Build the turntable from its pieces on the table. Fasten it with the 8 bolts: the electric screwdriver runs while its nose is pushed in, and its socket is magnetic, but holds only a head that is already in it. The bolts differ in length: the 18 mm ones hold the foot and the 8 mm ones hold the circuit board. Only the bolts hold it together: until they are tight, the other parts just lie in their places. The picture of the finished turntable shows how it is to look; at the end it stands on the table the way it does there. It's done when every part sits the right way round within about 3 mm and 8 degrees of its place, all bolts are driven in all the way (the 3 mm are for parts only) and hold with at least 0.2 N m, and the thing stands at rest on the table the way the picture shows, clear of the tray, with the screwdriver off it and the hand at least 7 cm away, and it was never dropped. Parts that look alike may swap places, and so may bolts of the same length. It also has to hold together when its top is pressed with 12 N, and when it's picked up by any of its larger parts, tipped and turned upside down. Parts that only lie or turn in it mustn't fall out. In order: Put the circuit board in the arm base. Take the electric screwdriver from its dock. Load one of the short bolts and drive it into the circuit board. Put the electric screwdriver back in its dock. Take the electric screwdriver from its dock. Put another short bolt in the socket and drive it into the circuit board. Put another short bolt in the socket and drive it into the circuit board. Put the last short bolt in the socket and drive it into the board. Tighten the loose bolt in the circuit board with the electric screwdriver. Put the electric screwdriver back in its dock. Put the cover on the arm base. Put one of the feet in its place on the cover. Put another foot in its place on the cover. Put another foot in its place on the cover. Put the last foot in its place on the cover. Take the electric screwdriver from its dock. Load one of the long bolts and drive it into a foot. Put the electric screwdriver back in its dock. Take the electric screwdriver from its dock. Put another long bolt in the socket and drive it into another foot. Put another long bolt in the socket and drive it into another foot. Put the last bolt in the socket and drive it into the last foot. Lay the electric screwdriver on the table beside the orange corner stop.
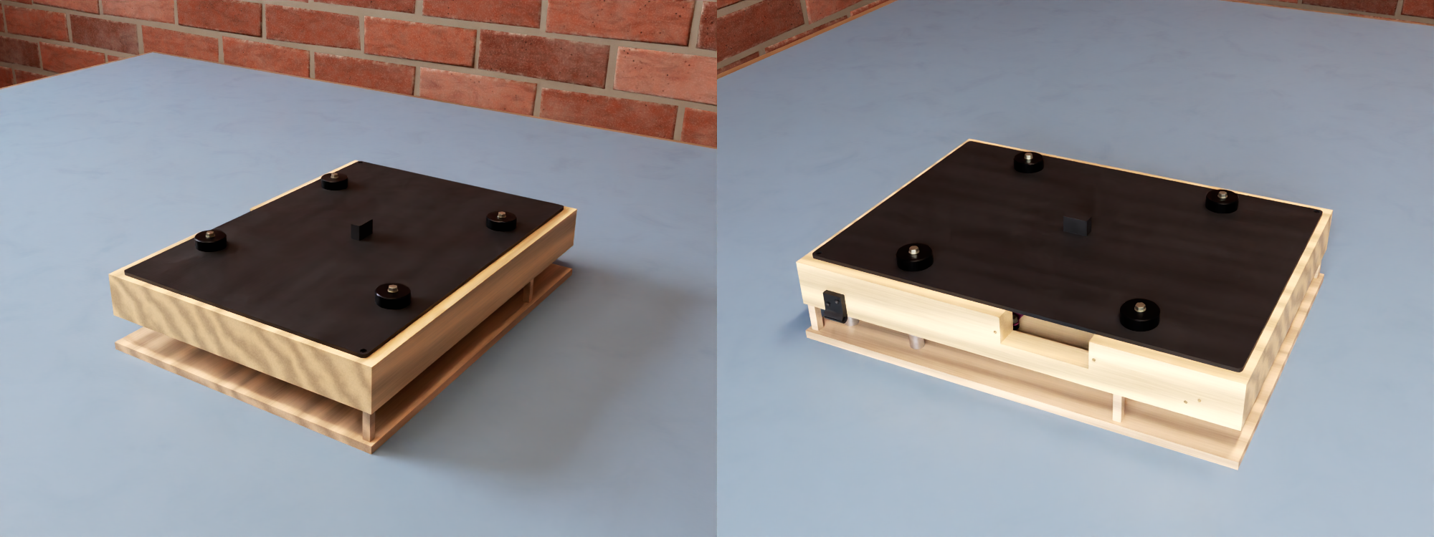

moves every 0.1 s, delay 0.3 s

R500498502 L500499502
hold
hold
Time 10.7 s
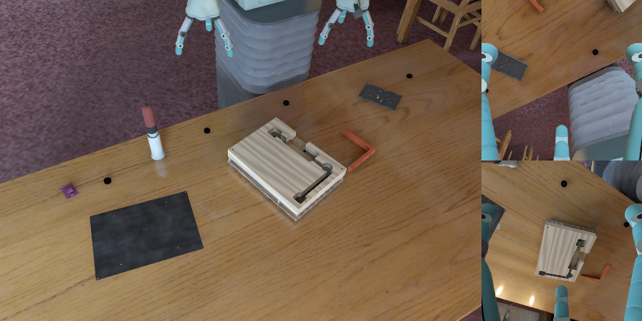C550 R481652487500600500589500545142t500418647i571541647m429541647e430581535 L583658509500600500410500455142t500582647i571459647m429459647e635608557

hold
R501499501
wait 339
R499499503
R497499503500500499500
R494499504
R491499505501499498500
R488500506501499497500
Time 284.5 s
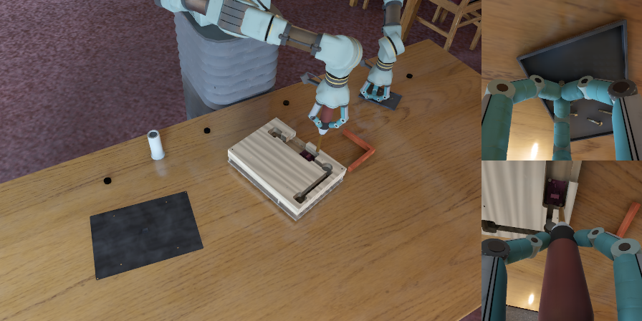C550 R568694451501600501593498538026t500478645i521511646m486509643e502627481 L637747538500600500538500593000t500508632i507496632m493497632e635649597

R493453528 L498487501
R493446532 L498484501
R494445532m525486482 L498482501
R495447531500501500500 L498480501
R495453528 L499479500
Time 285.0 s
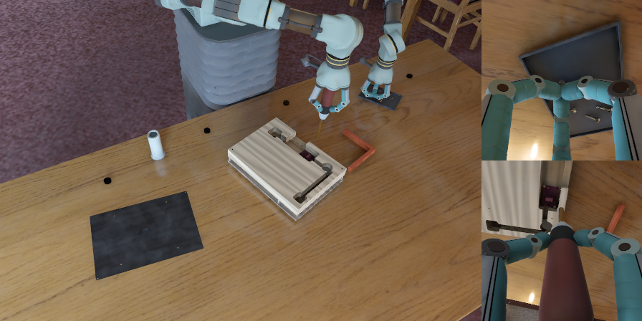C550 R567682458501600501593498537026t500478645i521511646m486509643e499618481 L637745539500600500538500593000t500507632i507496632m494496632e635648598

R495458526 L499480501
R496464522 L499482500
R496469518 L499484501
R496475513 L498487500
R496480510 L499489500
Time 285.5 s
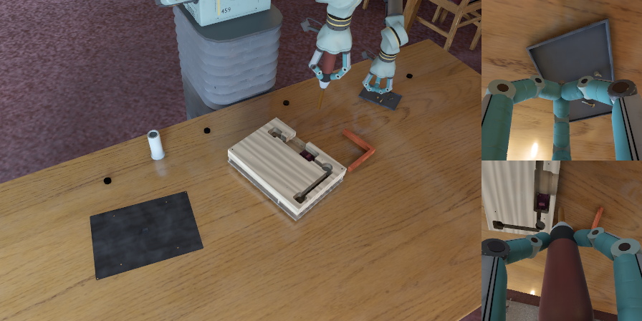C550 R566665469502600500593498536026t500478645i521511646m486509643e495604485 L637738539500600500538500593000t500507632i507496632m494496632e635645601

R496487507 L498492500
R497492504
hold
Ri468481478
hold
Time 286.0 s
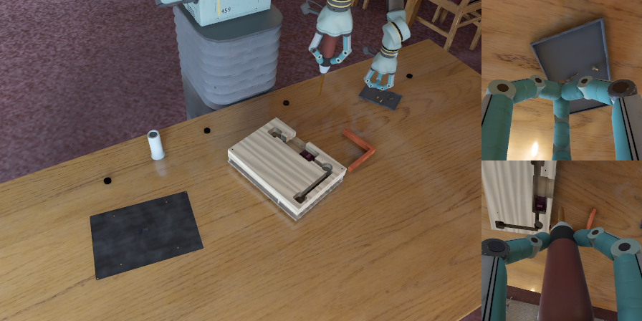C550 R566655474501600500593498536026t500478645i521511646m486509643e494598488 L637734539500600501538500593000t500507632i507496632m494496632e635643602

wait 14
Rt499523488
Rt499523488
Rt499523488
Rt499523488
Rt499523488
Rt499523488i469480478
Rt499523488
Rt499523488
Rt499523488
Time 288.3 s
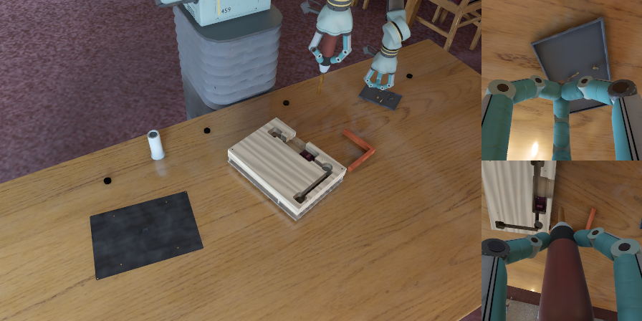C550 R566655474501600501593498536026t500478645i521511646m486509643e494598488 L637733539500600501538500593000t500507632i507496632m494496632e635643602

Rt499523488
Rt499523488
Rt499523488
Rt499523488
Rt499523488
Rt499523488
Rt499523488
Rt499523488
Rt499523488
Rt499523488
Rt499523488
Rt499523488
Rt499523488
Rt499523488
Rt499523488
Rt499523488
Rt499523488
Rt499523488
Rt499523488
Rt499523488
Rt499523488
Rt499523488
Rt499523488
Rt499523488
Rt499523488
Rt499523488
R498498501500501500500t499523488i468481478 L499494501
Rt499523488 L498486500499501500500
R498497502t499523488 L496480499498505501500
R498497502500501500500t499523488 L493481497496511501500
Rt499523488 L490486494495516502500
R499498502500501500500t499523488 L489491492494520502500
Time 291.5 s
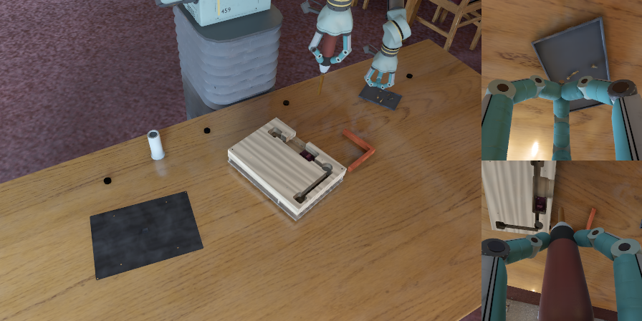C550 R566655474501600501593499535026t500478645i521511646m486509643e494598488 L637731539500600500538500593000t500507632i507496632m494496632e635643603

Rt499523488 L488494490493522502500
R499498502500501500500t499523488 L488494490492524502500
R499498502t499523488 L487494490492524502500e500498500
R499498502500501500500t499523488 L486493491492524502500
R499498502500501500500t499523488 L485493491492524502500
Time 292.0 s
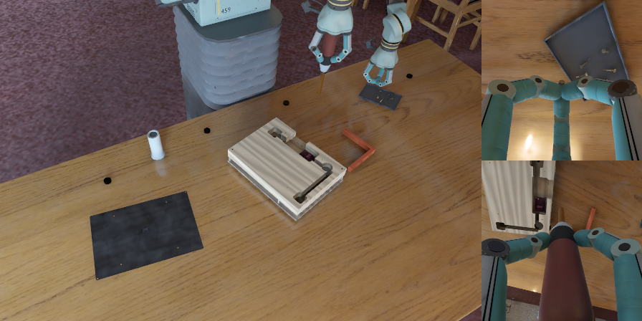C550 R566655475501600501594499534026t500478645i521511646m486509643e494598488 L634727535496600493559508581000t500507632i507496632m494496632e635642605

R498498502500502500500t499523488 L485494490492524502500
R498498502t499523488 L486494490492524501500
R499497502t499523488 L487493490491523501500
R499497502500501500500t499523488i469480478 L487493491491523501500
R499497503500502500500t499523488 L487493492491523500500
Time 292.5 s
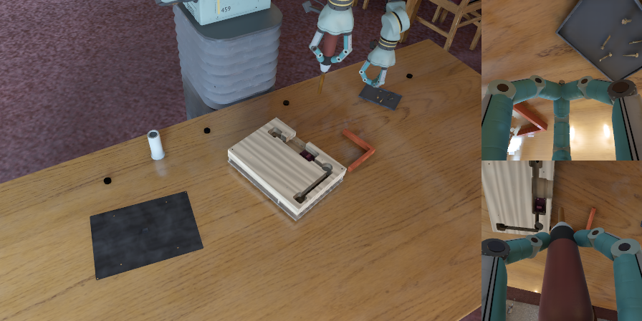C550 R566655475501600501594499533026t500478645i521511646m486509643e495597488 L628725531490598484582517555000t500507632i507496632m494496632e635641607

R499497503t499523488 L487494491491523500500
R499497503500502499500t499523488 L486494490490523499500
R500497502t499523488 L486494489489523498500
R500497502500502499500t499523488 L486494490488522498500
R500498502500502500500t499523488 L486494490488522497500
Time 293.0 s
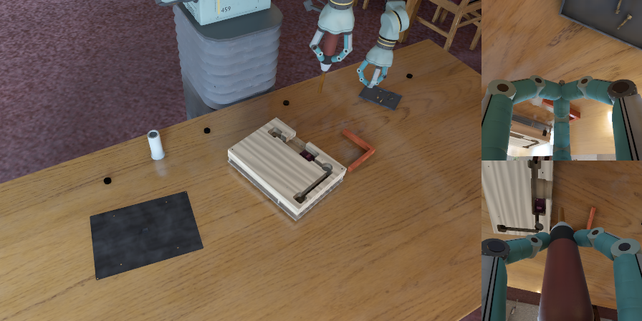C550 R567654476501600501595499531026t500478645i521511646m486509643e495597489 L623723527483596477594523524000t500507632i507496632m494496632e635642607

R500498503500502500500t499523488 L486494491488521497500
R500498503500502500500t499523488 L486494490488522497500
R500498502500502500500t499523488 L487494490488522497500
R499498502500502500500t499523488 L487494490488522497500e500500496
R499498502500502500500t499523488e506505504 L487494491488521496500
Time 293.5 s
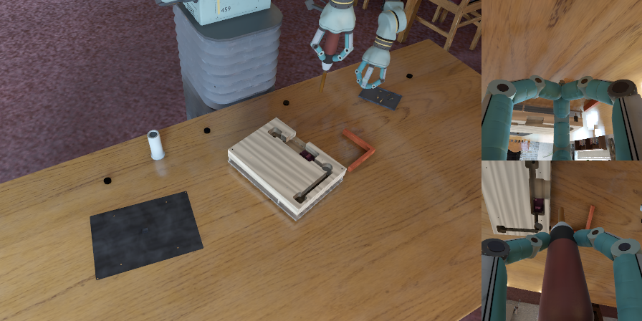C550 R568654476501600501596499528026t500478645i521511646m486509643e496597489 L618721522477592468597520490000t500507632i507496632m494496632e635643608

R499498503500502500500t499523488 L487494491487521496500e500500496
R500498503500502500500t499523488e506507505 L487494491487521496500
R500497503500502500500t499523488 L487493490487521496500e500500494
R500497502499502500500t499523488e506506505 L486493490487520495500
R499498502500502500500t499523488 L486493490486520494500e500501494
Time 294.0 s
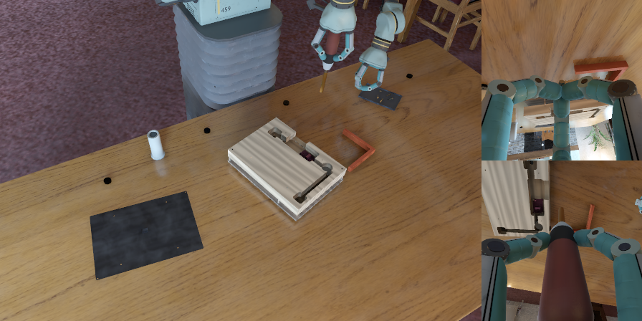C550 R568655477501600501597499526026t500478645i521511646m486509643e497597490 L613720517471587461590511458000t500507632i507496632m494496632e635644608

R500498502500502500500t499523488e506506505 L485493490485519493500
R500498503500502500500t499523488 L486493490485519493500e500501496
Rt499523488m524485482e506505505 L486494491485519493500
R499498503500502500500t499523488 L487494491485518493500e500502496
R499498502t499523488e505506504 L487494491484518492500
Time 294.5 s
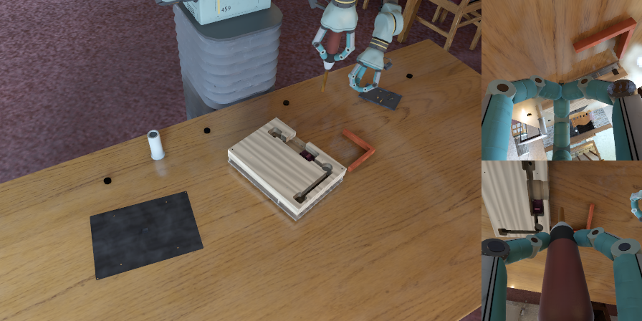C550 R569654477501600500597499523026t500478645i521511646m486509643e497597490 L608717512465581453575494434000t500507632i507496632m494496632e635645607

R499498502500502500500t499523488 L486494491484518492500e500503495
R500498502t499523488e506506505 L486494490484518492500
R499498502500502500500t499523488 L485493490484518492500
R499499502t499523488 L485494489484517492500
R499500502500502500500t499523488 L486494490484517492500
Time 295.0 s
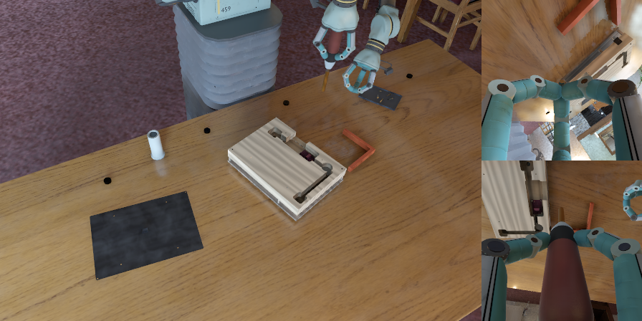C550 R570655478501600500598499521026t500478645i521511646m486508643e498598491 L603715508460575447554472421000t500507632i507496632m494496632e635647607

R499500502t499523488 L486494490484517492500
R499501502t499523488 L486495490483516491500e500506492
R499501502500501500500t499523488 L486495490483516491500
R499501502t499523488 L486495490482515490500
R499501502t499523488 L486494490482514490500
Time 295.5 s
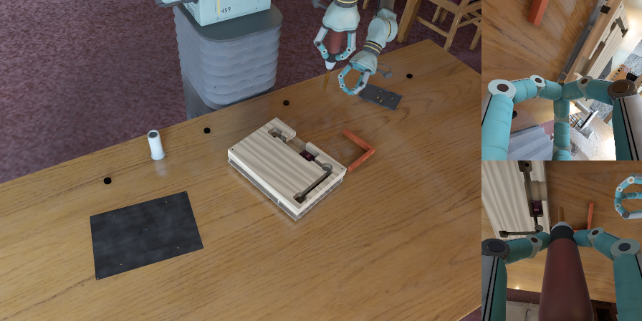C550 R570655478501600500598499518026t500478645i521511646m485508643e499598491 L598713504455568441532451419000t500507632i507496632m494496632e635650605

R499502502500501499500t499523488 L486494491482513489500
R498502502t499523488 L485494491482513489500
R498502501t499523488 L485495491482513489500
R498501501t499523488m525486482 L486495490481513489500
R498501501t499523488 L486495490481512489500
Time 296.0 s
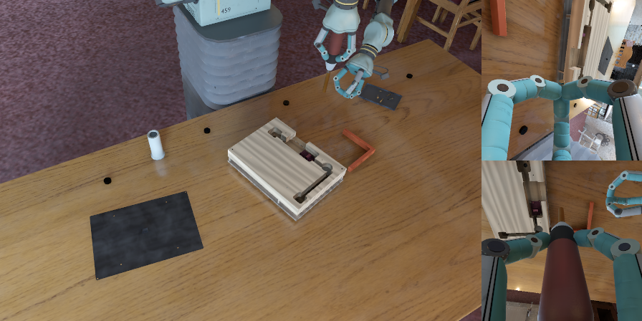C550 R571656478501600500598499517026t500478645i521511646m485508643e499599491 L592711499451558435506428431000t500507632i507496632m494496632e635652603

R498501502t499523488 L486494490481512489500
R497501502t499523488 L485494491481512488500
R497501501t499523488 L485494491481512488500
R497501501t499523488 L486494490481512488500
R498501501t499523488 L486494490481511488500
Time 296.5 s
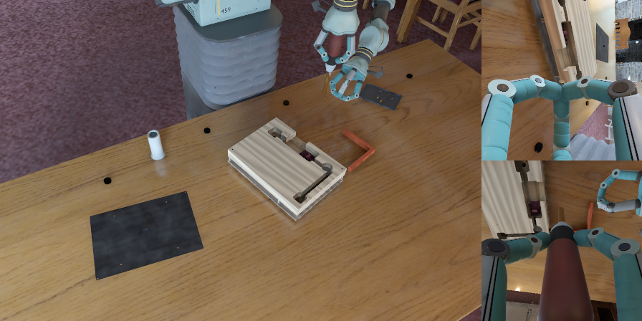C550 R571658478502600500599498517026t500478645i521511646m486509643e499600491 L587709495447549430483414453000t500507632i507496632m494496632e634658602

R498501501t499523488 L486494490481510488500
R498501501t499523488 L485494490480509487500
Rt499523488 L485493490480508487500
R497500500t499523488 L485493490480507487500
Rt499523488 L485493490480507487500
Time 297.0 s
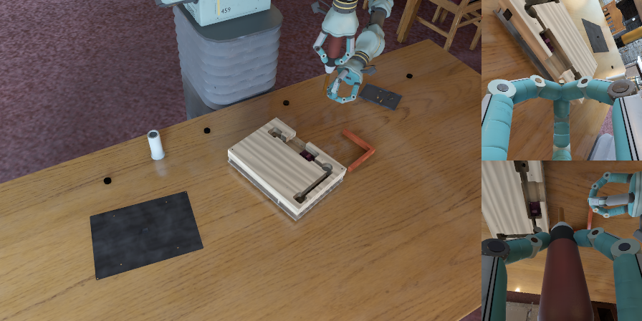C550 R571659478502600500599498517026t500478645i521511646m486509643e499600490 L582707491443539427462409480000t500507632i507496632m494496632e633665600

R498500500t499523488 L485494490480506487500
R498500501t499523488 L485495490479507487500
Rt499523488 L485495490479506487500
R498500502t499523488 L486495490480506487500
Rt499523488 L487495491480506487500
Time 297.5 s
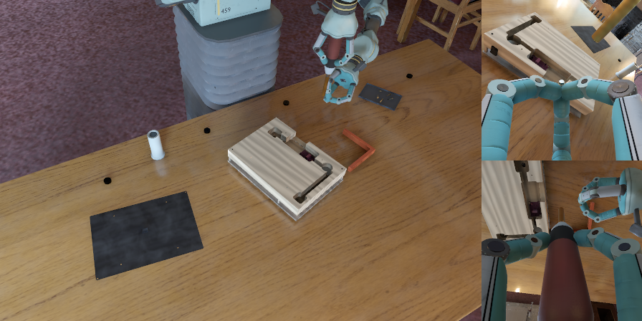C550 R571660478502600500599498517026t500478645i521511646m486509643e498601490 L576705487442529424446417510000t500507632i507496632m494496632e631673598

Rt499523488 L487495491481505487500
R498499501t499523488 L488496492483505488500
Rt499523488 L489496493485504490500
R498499501t499523488 L491496495487504492500
R498499501t499523488 L493496496490503493500
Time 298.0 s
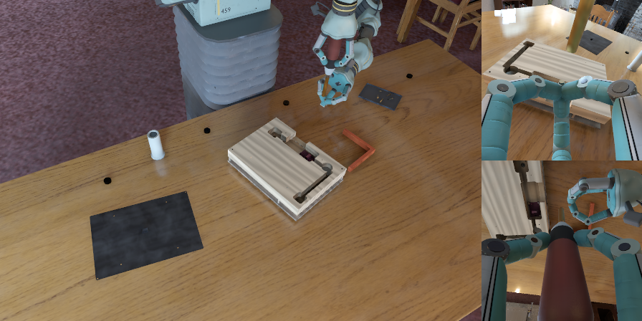C550 R571660478502600500599498517026t500478645i521511646m486509643e499601489 L571703483440518422434434536000t500507632i507496632m494496632e626684596

R498499501t499523488 L494497497492502495500
R498499501t499523488 L495497498495502496500
Rt499523488
Rt499523488
Rt499523488 L498498500
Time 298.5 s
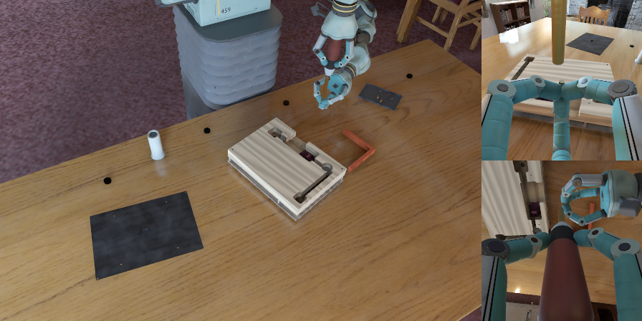C550 R571661478502600500599498517026t500478645i521511646m486509643e499601489 L568702481438512423430448549000t500507632i507496632m494496632e622690595

Rt499523488
Rt499523488
Rt499523488
Rt499523488
Rt499523488
Rt499523488
Rt499523488
Rt499523488
Rt499523488
Rt499523488
Rt499523488
Rt499523488
Rt499523488
Rt499523488
Rt499523488
Rt499523488
Rt499523488
Rt499523488
Rt499523488
Rt499523488
R498499502500499500500t499523488
R496502504500497500500t499523488
R496505506500496500500t499523488
R496507506500496500500t499523488
R497507504500497500500t499523488
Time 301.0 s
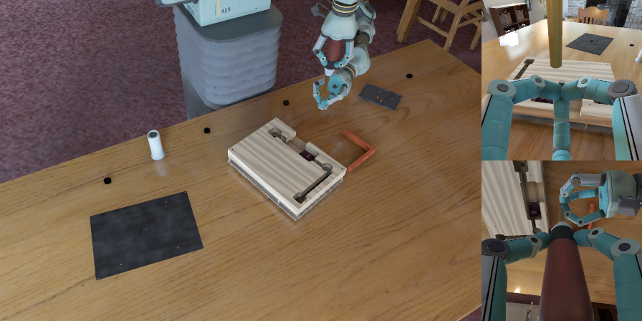C550 R571661478502600500598498517026t500478645i521511646m486509643e499601489 L568702480437512423429450550000t500507632i507496632m494496632e622691594

R497506502t499523488
R497503501t499523487
R497501501t499523487m525486481
Rt499523487
Rt499523488
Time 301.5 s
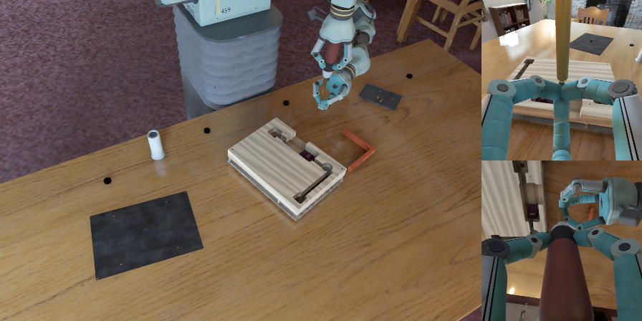C550 R570665480501600500598499522026t500478645i521511646m486509643e498602488 L568702480437512423429450550000t500507632i507496632m494496632e622691594

Rt499523488
Rt499523488
Rt499523487
Rt499523487
Rt499523487
Rt499523487
Rt499523487
Rt499523487
Rt499523488
Rt499523488
Rt499523487
R499497501t499523487
Rt499523487
Rt499523487
R499498501t499523488
Rt499523488
Rt499523487
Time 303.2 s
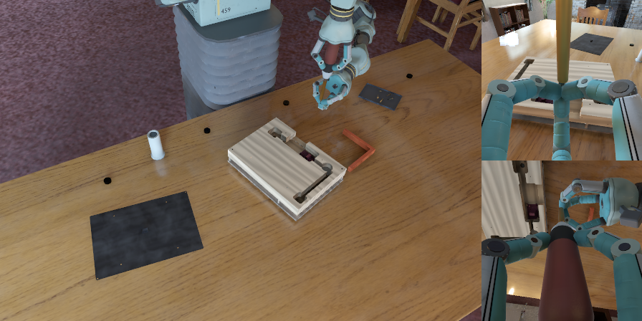C550 R570665480501600500598499522026t500478644i521511646m486509643e498603488 L568702480437512423429450550000t500507632i507496632m494496632e622691594

Rt499523487
Rt499523487
Rt499523487
Rt499523487
Rt499523488
Rt499523488
Rt499523487
Rt499523487
Rt499523487
Rt499523487
R498500501t499523487
R498502501t499523487
Rt499523488
Rt499523488
Rt499523487
R497497501t499523487
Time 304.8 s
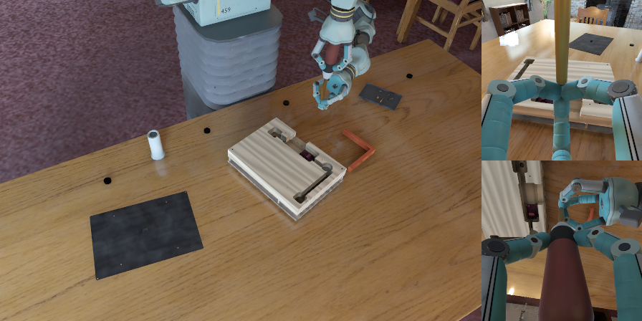C550 R571666480501600500598499522026t500478644i521511646m486509643e498603488 L568702480437512423429450550000t500507632i507496632m494496632e622691594

R497495501t499523487
R497492501t499523487
R498489501t499523487
R498486501t499523487
R498483501t499523488
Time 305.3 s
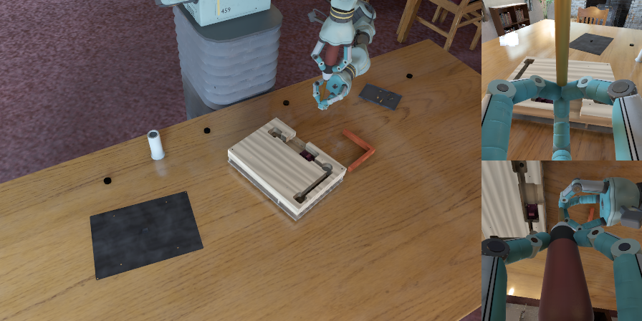C550 R570666480501600500598499522026t500478644i521511646m486509643e498603488 L568702480437512423429450550000t500507632i507496632m494496632e622691594

R498481500t499523488
R498481500t499523487
R498483500t499523487
Rt499523487
Rt499523487
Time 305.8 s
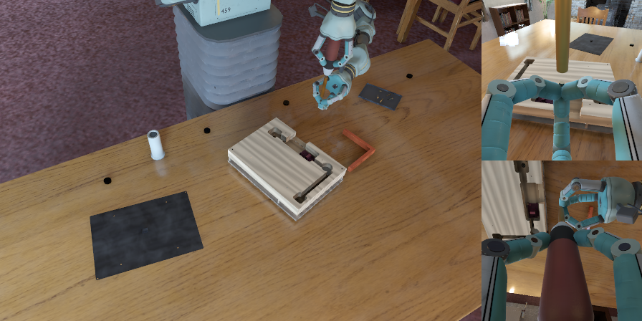C550 R570661480501600500598499522026t500478645i521511646m486509643e498601489 L568702480437512423429450550000t500507632i507496632m494496632e622691594

Rt499523487
Rt499523487
Rt499523487
Rt499523488
Rt499523488
Rt499523487
Rt499523487
Rt499523487
Rt499523488
Rt499523488
Rt499523488
Rt499523488
Rt499523488
Rt499523488
Rt499523488
Rt499523488
Rt499523488
Rt499523488
Rt499523488
Rt499523488
Rt499523488
Rt499523488
Rt499523488
Rt499523488i469481479
Rt499523488
Rt499523488
Rt499523488
Rt499523488
Rt499523488
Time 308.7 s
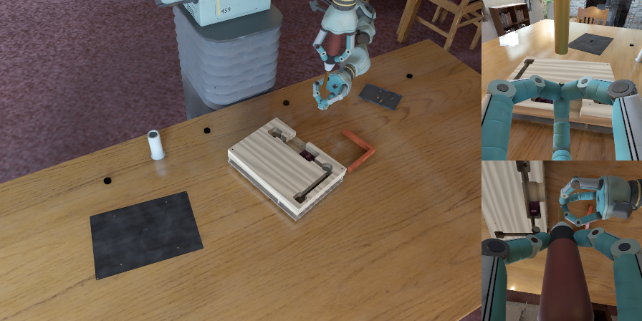C550 R570657480501600500598499522026t500478645i521511646m486509643e498599490 L568702480437512423429450550000t500507632i507496632m494496632e622691594

Rt499523488
Rt499523488
Rt499523488
Rt499523488
Rt499523488
Rt499523488
Rt499523488
Rt499523488
Rt499523488
Rt499523488
Rt499523488
Rt499523488
Rt499523488
Rt499523488
Rt499523488
Rt499523488
Rt499523488
Rt499523488
Rt499523488
Rt499523488
Rt499523488
Rt499523488
Rt499523488
Rt499523488
Rt499523488
Rt499523488
Rt499523488
Rt499523488
Rt499523488
Rt499523488
Rt499523488
Rt499523488
Rt499523488
Rt499523488
Rt499523488
Rt499523488
Rt499523488
Rt499523488
Rt499523488
Rt499523488
Rt499523488i470481479
Rt499523488
Rt499523488
Rt499523488
Rt499523488
Rt499523488
Rt499523488
Rt499523488
Rt499523488
Rt499523488
Rt499523488m525485481
Rt499523488
Rt499523488
Rt499523488
Rt499523488
Rt499523488
Rt499523488
Rt499523488
Rt499523488
Rt499523488
Rt499523488
Rt499523488
Rt499523488
Rt499523488
Rt499523488
Rt499523488
Rt499523488
Rt499523488
Rt499523488
Rt499523488
Rt499523488
Rt499523488
Rt499523488
Rt499523488
Rt499523488
Rt499523488
Rt499523488
Rt499523488
Rt499523488
Rt499523488
Rt499523488
Rt499523488
Rt499523488
Rt499523488
Rt499523488
Rt499523488
Rt499523488
Rt499523488
Rt499523488
Rt499523488
Rt499523488
Rt499523488
Rt499523488
Rt498523488
Rt498523488i470480479
Rt498523488
Rt498523488
Rt498523488
Rt498523488i470481479
Rt498523488
Rt498523488
Rt498523488
Rt498523488
Rt498523488
Rt498523488
Rt498523488
Rt498523488
Rt498523488
Rt498523488
Rt498523488
Rt498523488
Rt498523488
Rt498523488
Rt498523488
Rt498523488
Rt498523488
Rt498523488
Rt498523488
Rt498523488
Rt498523488
Rt498523488
Rt498523488
Rt498523488
Rt498523488
Rt498523488
Rt498523488
Rt498523487
Rt498523487
Rt498523488
Rt498523488
Rt498523488m526486481
Rt498523487
Rt498523487
Rt498523487
Rt498523487
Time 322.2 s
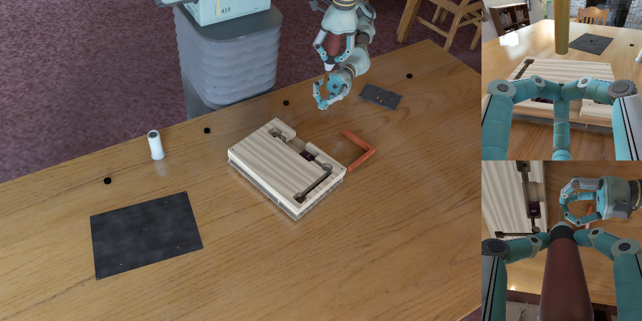C550 R570657480501600500598499522026t500478645i522511646m486509643e498599490 L568702480437512423429450550000t500507632i507496632m494496632e622691594

Rt498523487
Rt498523487
Rt498523487
Rt498523487
Rt498523487m525485480
Rt498523487
Rt498523487
Rt498523488m525485481
Rt498523488
Rt498523488
Rt498523487
Rt498523487
Rt498523488
Rt499523488
Rt499523488
Rt498523487i470482479
Rt498523487
Rt499523488
Rt498523488
Rt498523488
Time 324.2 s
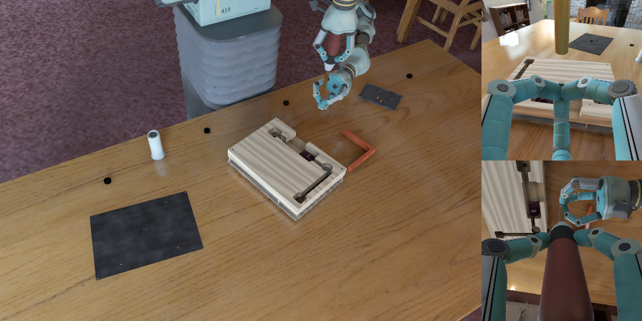C550 R570657480501600500598499522026t500478644i521511646m486509643e498599490 L568702480437512423429450550000t500507632i507496632m494496632e622691594

Rt498523487i470481479
Rt498523487
R497494501t498523488 L499499501499500500500
R496486500500500499500t498523488
R491483496502499496500t498523488
R483489491504499491500t498523487 L498498501499500501500
R475501485506498486500t498523487 L498498500
R468511481507497482500t498523488 L498499500498500501500
R466516479508497480500t498523488 L498499499
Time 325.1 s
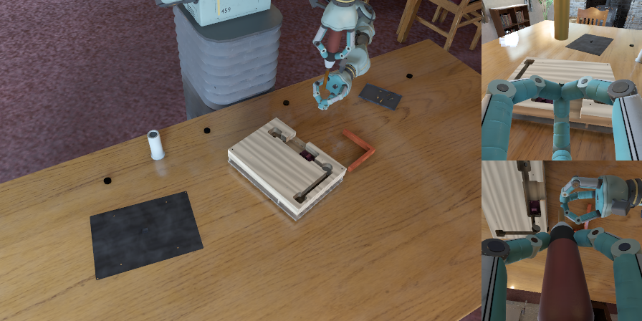C550 R570654479503600501597497522026t500478645i521511646m486509643e497598491 L568702480437511423430450550000t500507632i507496632m494496632e621692594

R466517479509496479500t498523488 L499499500498500501500
R467517479509496479500t498523488
R467517479509496479500t498523488 L499498501499500501500
R466517479509497479500t498523488 L499498501499500501500
R465517478509497479500t498523488
